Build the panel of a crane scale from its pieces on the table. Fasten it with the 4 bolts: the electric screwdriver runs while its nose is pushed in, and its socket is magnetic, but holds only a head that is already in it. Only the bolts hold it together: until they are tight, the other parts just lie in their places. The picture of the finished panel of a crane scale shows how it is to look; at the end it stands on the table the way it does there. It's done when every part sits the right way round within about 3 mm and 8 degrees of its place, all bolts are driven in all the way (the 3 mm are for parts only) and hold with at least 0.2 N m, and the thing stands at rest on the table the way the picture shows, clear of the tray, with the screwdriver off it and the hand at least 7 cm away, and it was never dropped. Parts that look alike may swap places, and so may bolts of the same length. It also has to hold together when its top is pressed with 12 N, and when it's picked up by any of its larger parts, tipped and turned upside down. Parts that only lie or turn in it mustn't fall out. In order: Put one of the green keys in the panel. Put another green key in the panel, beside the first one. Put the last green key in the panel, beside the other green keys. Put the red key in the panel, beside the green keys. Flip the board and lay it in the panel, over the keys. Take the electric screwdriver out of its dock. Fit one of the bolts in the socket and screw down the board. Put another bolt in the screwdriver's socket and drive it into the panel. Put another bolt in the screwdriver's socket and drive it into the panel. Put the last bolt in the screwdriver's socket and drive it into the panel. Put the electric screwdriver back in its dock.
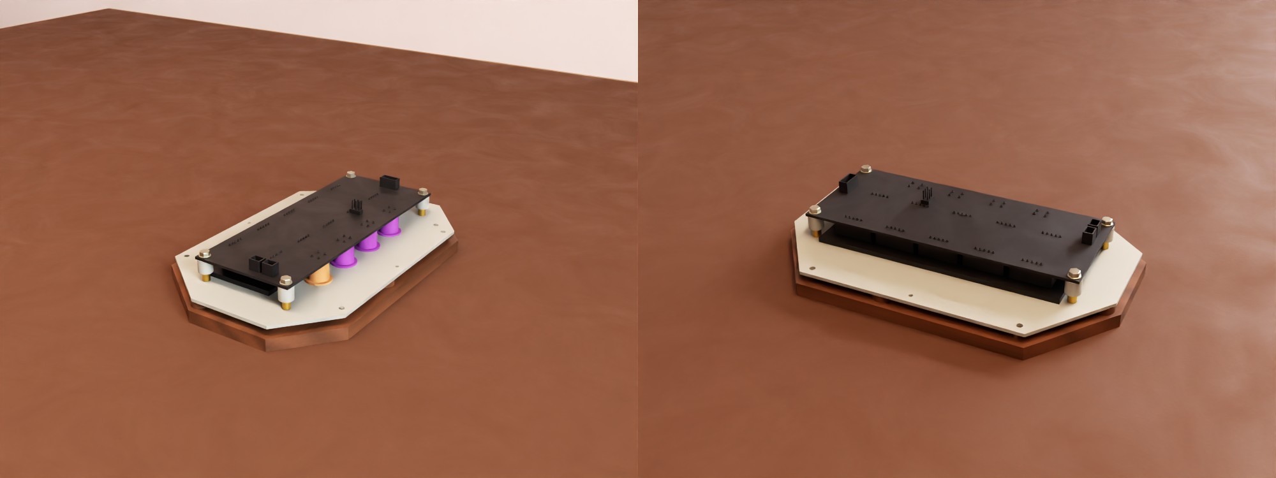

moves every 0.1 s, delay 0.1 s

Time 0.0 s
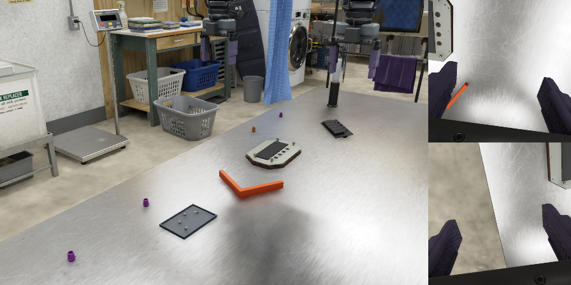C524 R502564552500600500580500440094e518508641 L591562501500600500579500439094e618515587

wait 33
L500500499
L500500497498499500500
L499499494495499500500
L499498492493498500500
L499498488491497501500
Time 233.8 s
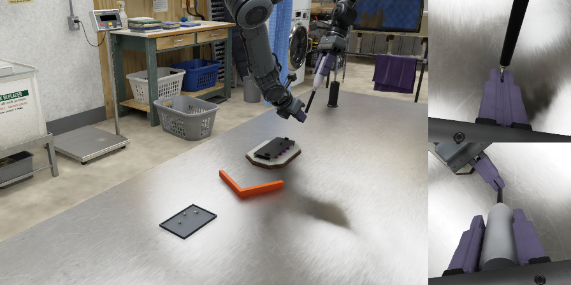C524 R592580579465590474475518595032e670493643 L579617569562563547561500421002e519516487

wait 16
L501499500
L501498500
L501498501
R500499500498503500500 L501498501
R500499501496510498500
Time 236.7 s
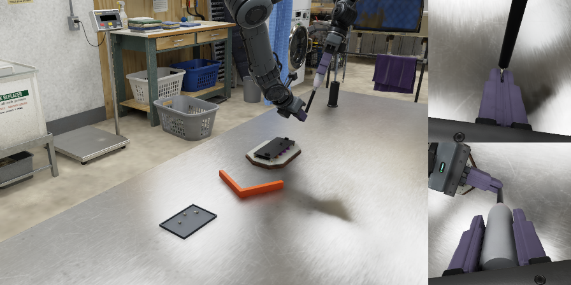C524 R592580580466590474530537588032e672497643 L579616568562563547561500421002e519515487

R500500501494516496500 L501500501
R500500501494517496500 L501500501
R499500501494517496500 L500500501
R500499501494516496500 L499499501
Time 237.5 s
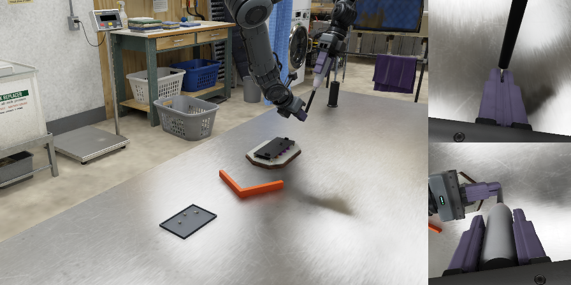C524 R592580580465590474571543556032e675501642 L579616569562563547561500421002e519515487

R501500501496510498500
R500500500501498501500
R499499500503493502500 L500500500
hold
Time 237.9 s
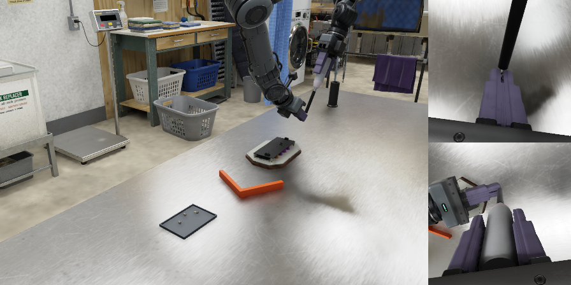C524 R592580580465590474572543554032e675502642 L579616569562563547561500421001e519515487

hold
hold
hold
hold
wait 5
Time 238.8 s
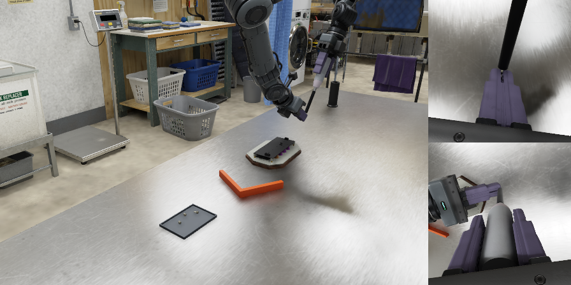C524 R592580580465590474572543554032e675501642 L579616569562563547561500421001e519515487

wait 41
L500500500500500500514
L500500500500500500508
hold
hold
hold
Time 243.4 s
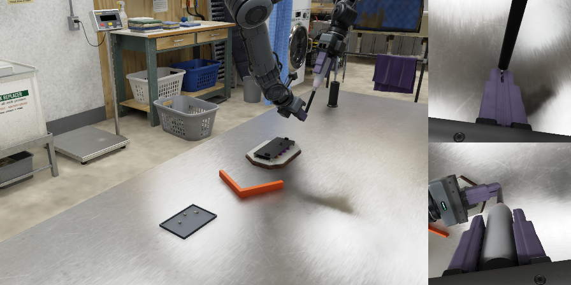C524 R592580580465590475572543554032e675501642 L579616569562563547561500421015e519515487

hold
hold
hold
R501496501 L497506498499500502500
R503491502501500499500e499491503 L491516495498500503500
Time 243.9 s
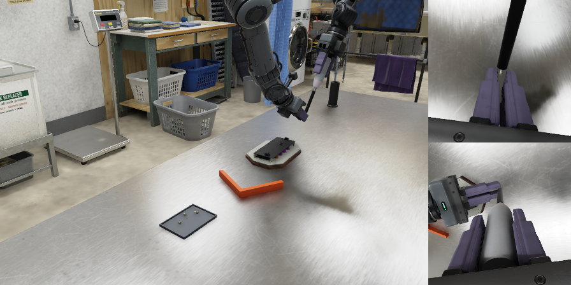C524 R593579580465590475572543554032e675501642 L579617569561564547561500421009e519516487

R505487503502500498500 L482519493496500506500
R506486503503499495500 L472514492492500511500
R505486503504500493500 L464505493490500513500
R504486503506500493500 L460496496490500514500
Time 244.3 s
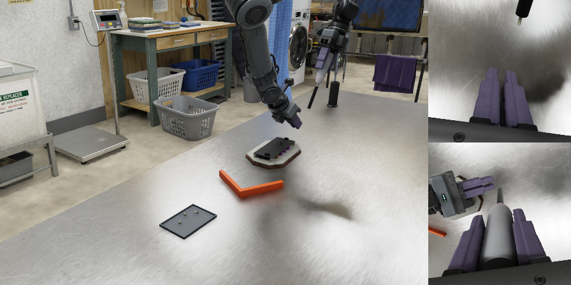C524 R595575582470593478574537556032e671495643 L570623565553574541561500421009e518513489

R505486502506500492500 L458490497490500514500
R506486501506500492500e473477497 L458485498489500514500
R505485501506500492500e472470496 L457482499489500514500
R505485501506500491500e471466494 L456479500490501513500
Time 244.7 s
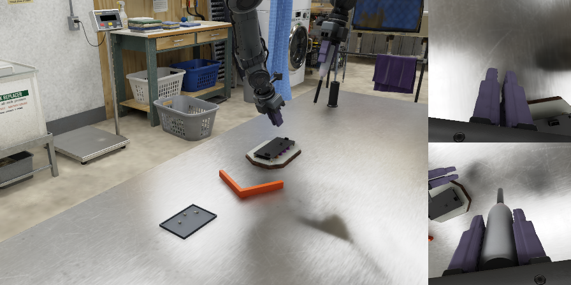C524 R598568582483598488578521559032e660485641 L549616564534591526561500421009e513503491

R504485500506500492500e472465492 L455477500490500513500
R504485499506500493500e475466490 L456476499490500513500e494478512
R505485500505500493500e480469490 L457475499491500512500
R503487501504500494500e484474491 L457475499491500511500
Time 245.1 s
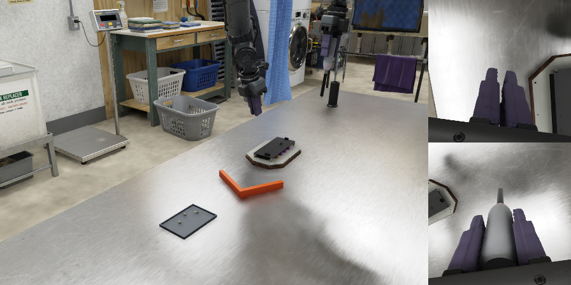C524 R600561582494600497580506560032e649470637 L530606563516598513561501421009e510493495

R503490500503500496500e488480492 L459478497491500511500
R503489500502500497500e492481493 L461479497493500510500
R502492501501500498500 L467484498495500507500
L474488498496500505500
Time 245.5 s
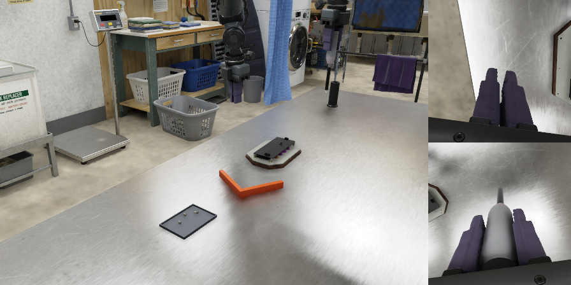C524 R601557583499600501580500560032e645463635 L513597562502600502561500421009e509487499

L484492499497500503500
hold
hold
L500500500
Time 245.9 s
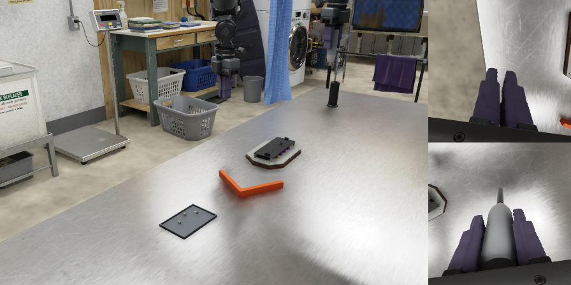C524 R601557583499600501580500560032e646463635 L508595561500600499561500421009e509486500

hold
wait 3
B500500502
B501501508
B503503519
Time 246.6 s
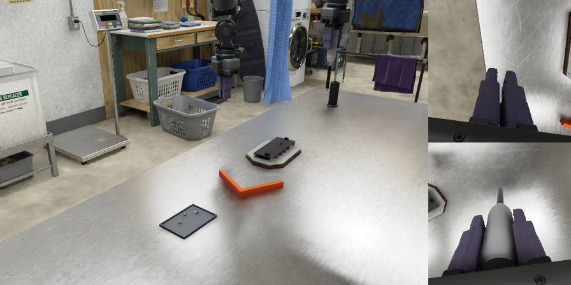C524 R600557582499600501579500561032e644463635 L508595560500600499562500421009e509485498

B505505531
B507506542
B508507551
B509508559
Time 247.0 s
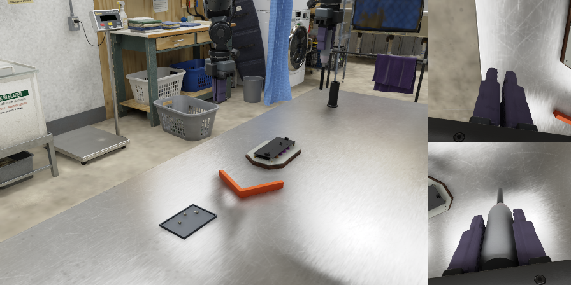C524 R591557578499600500573500568032e626463634 L501595546500600499569500428009e509485482

B510509566
B510510572
B511511575
B511511576
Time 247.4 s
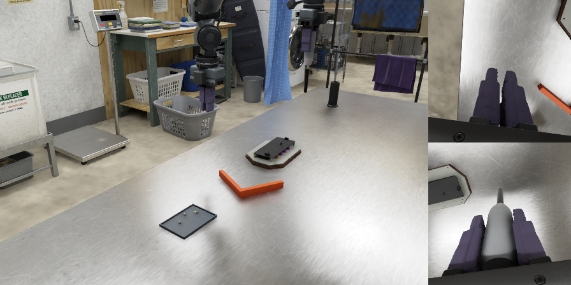C524 R573557565499600500557500582032e595463627 L492595516500600499583500444009e514485454

B511511576
B511511574
B511510571
B510509566
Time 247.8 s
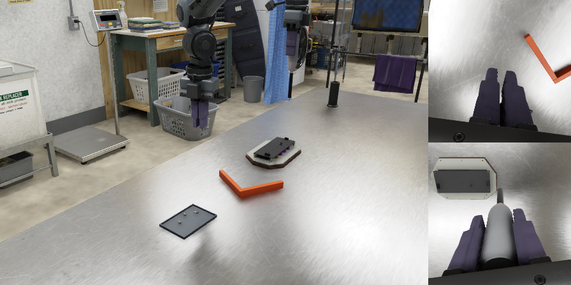C524 R557557547499600500537500593032e565463613 L490595481500600499593500464009e525485426

B508508559
B507507550
B506506541
B505504531
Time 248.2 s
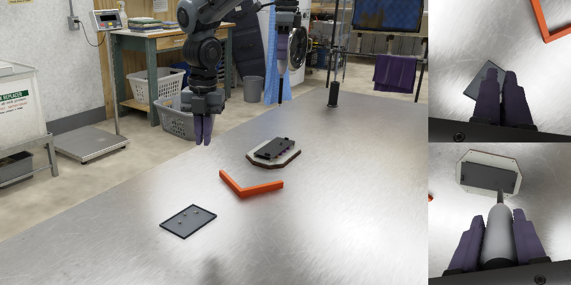C524 R548557531499600500519500598032e546463599 L494595452500600499598500482009e537485408

B503502519
B501501508
hold
hold
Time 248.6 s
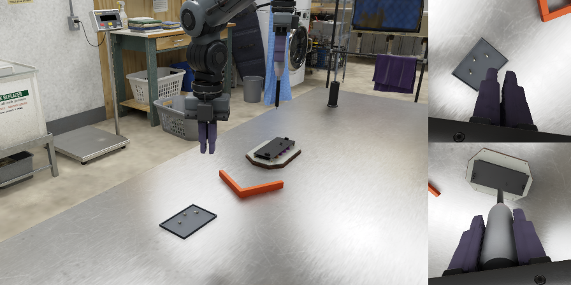C524 R547557527499600500515500599032e542463596 L496595447500600499599500486009e540485404

hold
hold
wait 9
R500500500 L500501500
R500505500 L500506500
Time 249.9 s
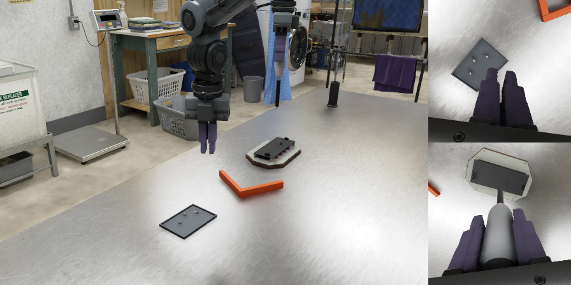C524 R547557527499600500515500599032e542463596 L496595448500600499599500486009e539486404

R500513500e500514500 L500514500e500514500
R500520500 L500521500e500523499
R501523500e501525501 L501524500e500526498
R500521500 L500522500e500523499
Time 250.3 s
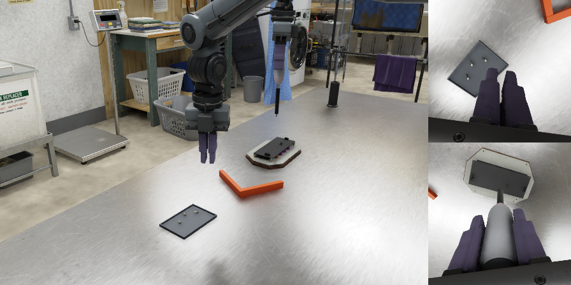C524 R547566527499600500515500599032e542472596 L496604448500600499599500486009e540494405

R499517500 L499518500e499519499
R500510500 L499510500
hold
hold
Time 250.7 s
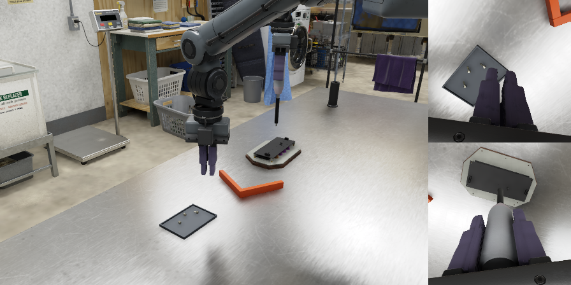C524 R547571527499600500515500599032e542477596 L496608447500600499599500486009e540499405

hold
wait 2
R499499500
hold
hold
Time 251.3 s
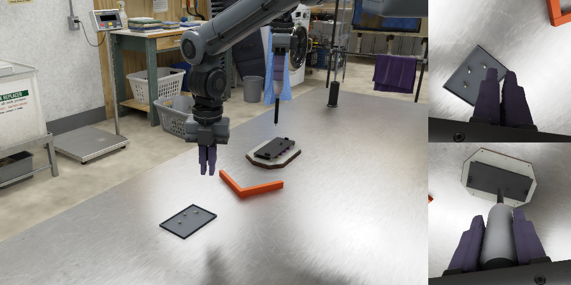C524 R547571527499600500515500599032e542477596 L496609447500600499599500486009e540499405

hold
hold
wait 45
R501500502500501500500 L503501505500497500540
R502502507499505500500e503493507 L511502515500490500540
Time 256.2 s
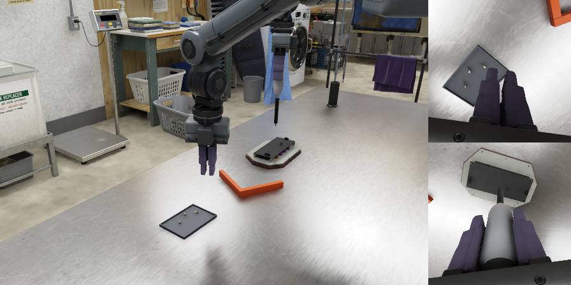C524 R547571528499600500517501599032e542477596 L497609449500600499599500490009e539499405

R503503513498509500500e505490513 L519503527501482499540
R503503516498512500500 L524503535501475499540
R503503517497515500500 L525501537501471499540
R504503516497516499500 L525500535501469498540
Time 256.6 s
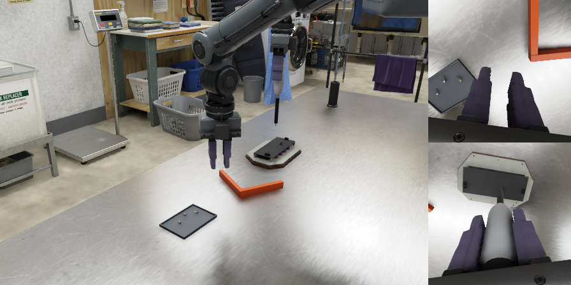C524 R548573535499600496536505593032e545476604 L507610464501600501596498529044e538503408

R504502515497517499500 L525499534501468498540
R504502515497517499500 L523498533501468498529
R504502515497517499500e511503524 L522498532501468498500
R504502515497516499500 L521500531501468498500
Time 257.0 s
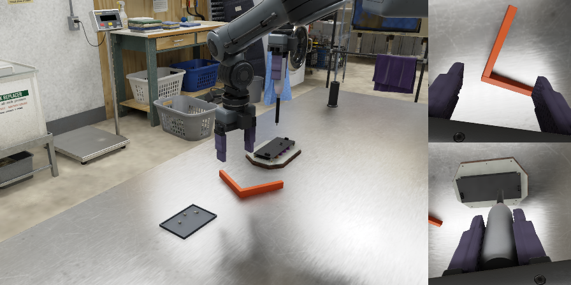C524 R550574541498600491559508580032e549479615 L517609479503600503571496570080e537509412

R504501514496516498500 L520500530500469498500
R503501513496517498500 L519500529500469497500e496510516
R503502513497517498500 L519501528500468497500
R503503512497516498500 L518501527500468497500
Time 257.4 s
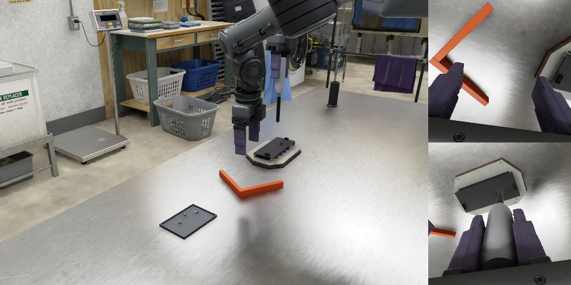C524 R551575547498599486578510562032e555481625 L525609492504600505530494595080e535514419

R504504512496516498500e517512522 L518502527500468497500
R504504513496517497500 L517502527500469497500
R503504512497517497500 L517504525500469497500
R502505511497516497500 L516504523500468496500e496505516
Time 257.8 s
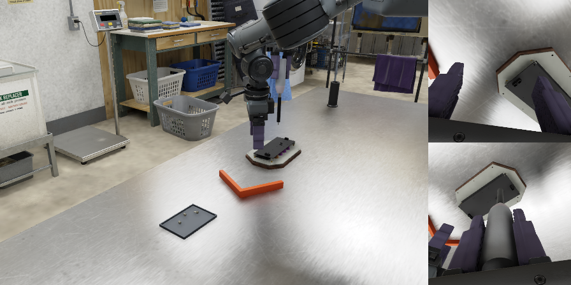C524 R553577552498598482590509542032e562486634 L532610502505600508488493599080e535521427

R502506510496516497500 L516505521500468496500
R502506509496516497500 L514506521500469496500e500510516
R502507508497515497500 L514510520499469496500
R501508506497514497500 L511512517499470496500
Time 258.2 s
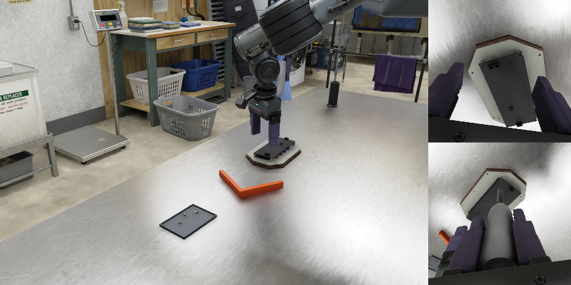C524 R553581556498597477598506517032e569489641 L539614512507599510438497578080e535524434

R501508504498512497500 L508514513500473496500
R500508502498509498500 L505515508500479497500
R500507501499505499500 L502512504499486498500
R500504501499502500500 L500506502500493499500
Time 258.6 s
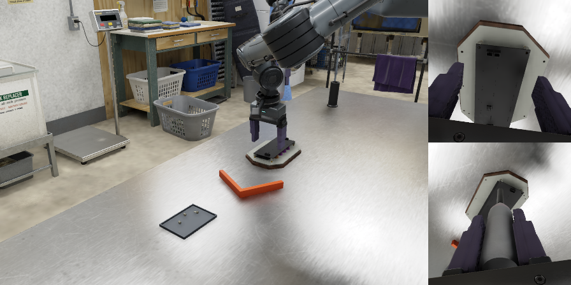C524 R554584557498597475600504505032e572492643 L540619515508599512419500559080e537530437

hold
hold
L500500500
hold
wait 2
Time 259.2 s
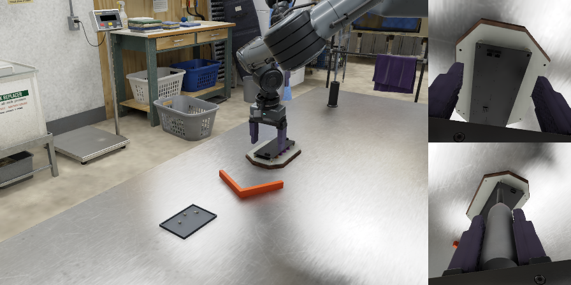C524 R554585557497597474600504505032e573493643 L540620515508599512418500558080e538531436

hold
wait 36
R500504500 L500505500
R501511500 L501513501499500500500
R502512500 L502517502
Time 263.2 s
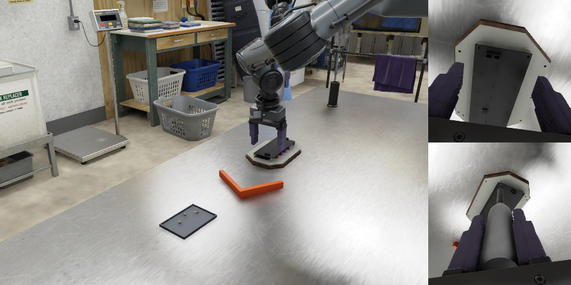C524 R554588557498597474600504505032e572494643 L541624515508599511418500558080e538532437

L502516503499500500500
R500501500 L500511501
L499505500
hold
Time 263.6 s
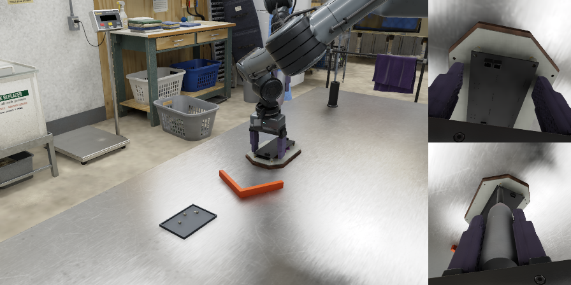C524 R554589557497597474600504505032e573496643 L541628516508599510418501558080e539534439

hold
L500500501500500500460
L500500500500500500460
L500500500500500500460
L500500500500500500460
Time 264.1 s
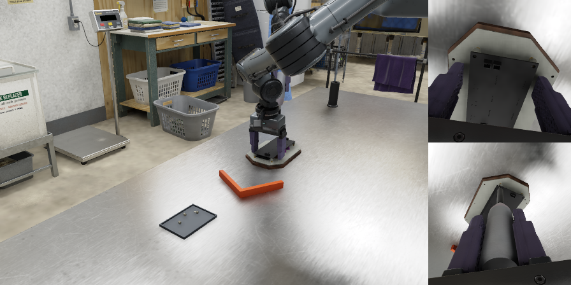C524 R554589557497597474600504505032e573496643 L541628516508599510418501558066e539534439

L500500500500500500490
L500500500500500500490
L500500500500500500490
hold
R500499500 L500501500
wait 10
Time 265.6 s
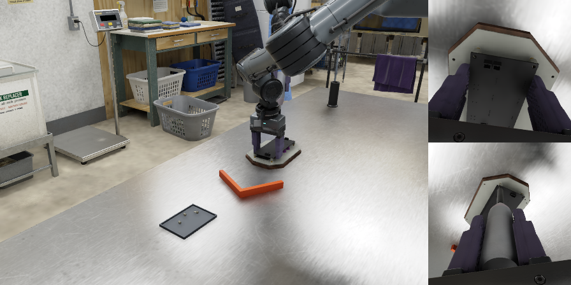C524 R554589557497597474600504505032e573495643 L541628516508599511418501558066e539534439

hold
hold
hold
hold
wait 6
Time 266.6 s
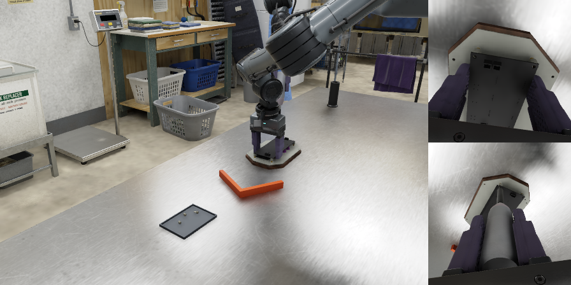C524 R554589557497597474600504505032e573495643 L541628516508599511418501558066e539534439

hold
hold
hold
hold
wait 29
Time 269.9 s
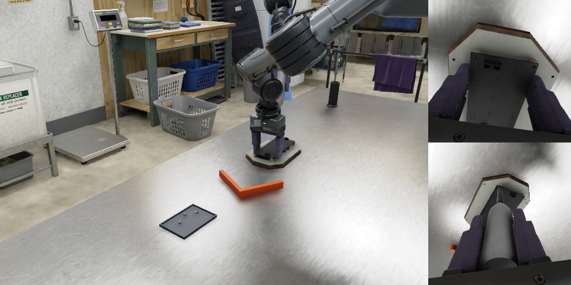C524 R554589557497597474600504505032e573495643 L541628516508599511418501558066e539534439

hold
hold
hold
hold
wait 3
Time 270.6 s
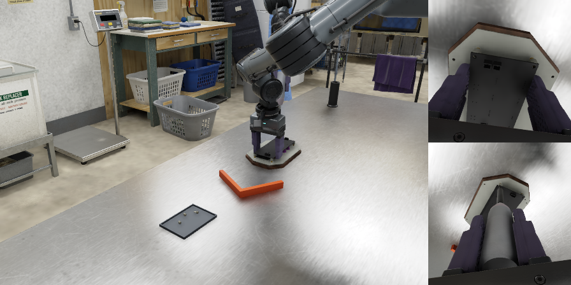C524 R554589557497597474600504505032e573495643 L541628516508599511418501558066e539534439

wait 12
R500501500
R500503499
R500503499
R500502500
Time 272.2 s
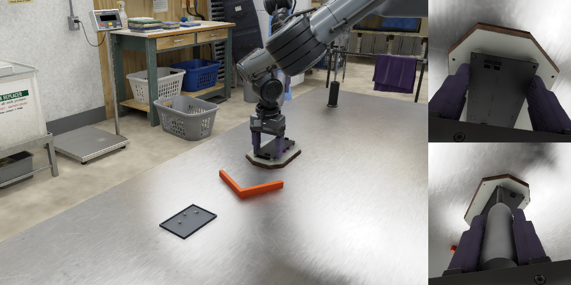C524 R554590557498597474600504505032e572496642 L541628516508599511418501558066e539534439

R500501501
hold
R500501499503501500500
R499500495506501499500
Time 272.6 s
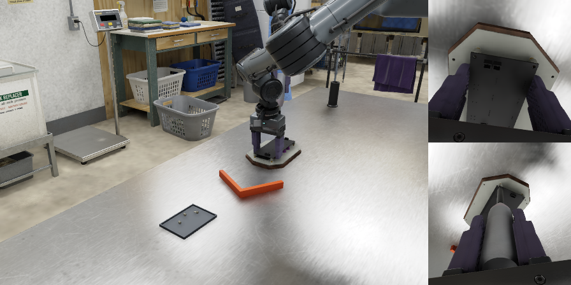C524 R554590557498597476600503504032e572496642 L541628516508599511418501558066e539534439

R499499488510500498500e464495469
R498498482513499498500 Le499498500
R498497480514499498500 L500501500500500500500
R499497481513500499500e461490444
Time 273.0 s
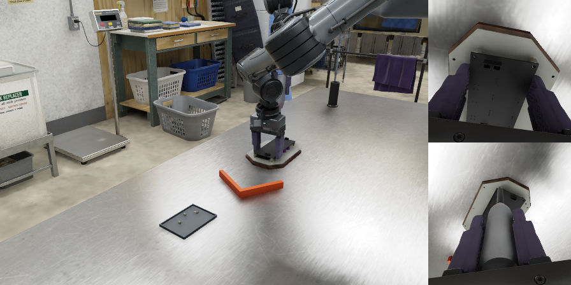C524 R553589549500600496600500505032e554494623 L541628516508599511419501558066e539533439

R500499488508500500500 L500501500e500501499
R500499496502500500500
R500499500
hold
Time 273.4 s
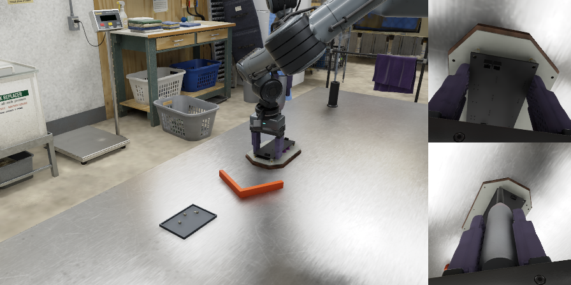C524 R553589547500600501600500505032e548491613 L541628516508599510419501558066e539533439

hold
hold
hold
hold
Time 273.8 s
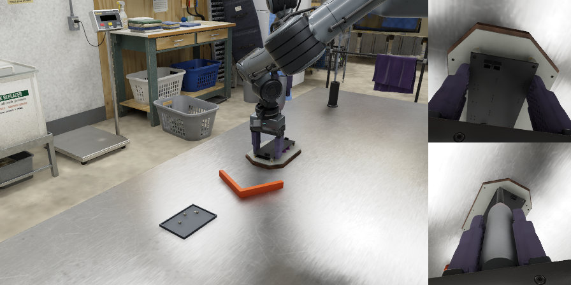C524 R553589547500600501600500505032e548491613 L541628516508599510419501558066e539534439

hold
hold
hold
hold
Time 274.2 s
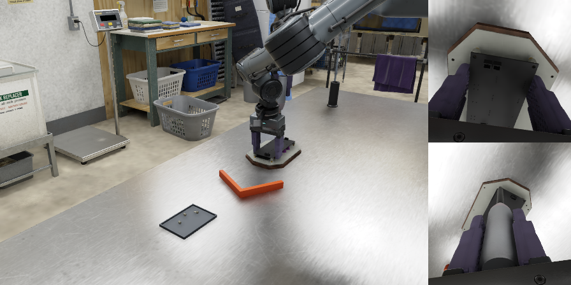C524 R553589547500600501600500505032e548491613 L541628516508599510419501558066e539534439

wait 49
L501501500
R501500500e499494499
R501501500e498491497 L502500499e501500498
hold
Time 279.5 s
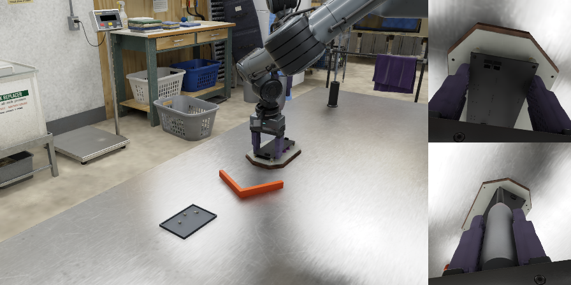C524 R553589547500600501600500505032e548489613 L541628516508599510418501558066e539534439

R501501500
R501501501 L500500501
L500500502
R500501502
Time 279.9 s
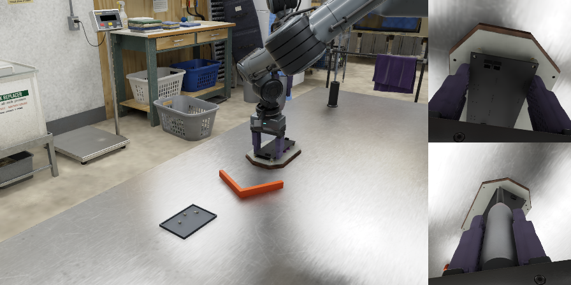C524 R554590547500600501600500505032e548489613 L541628516508599510418501558066e539534439

R499502501
L499500501
hold
R500502499
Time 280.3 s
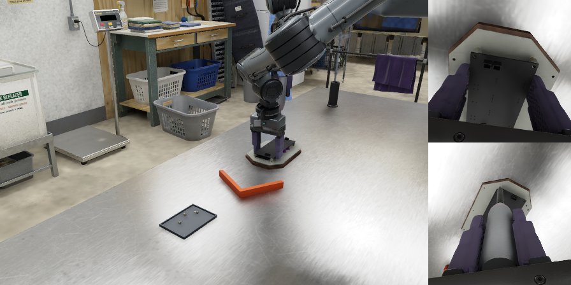C524 R553590547500600501600500505032e548489613 L541628516508599510419501558066e539534439

L500500500
R500502499
R501503499e499499498 L501500500
R501504499 Le500501499
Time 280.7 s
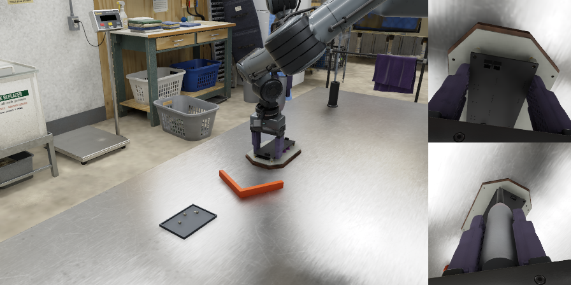C524 R553590547500600501600500505032e547489612 L541628516508599510419501558066e539534439

R501503500
R500504500 L500501501
R500505500 L500500501
R501504500
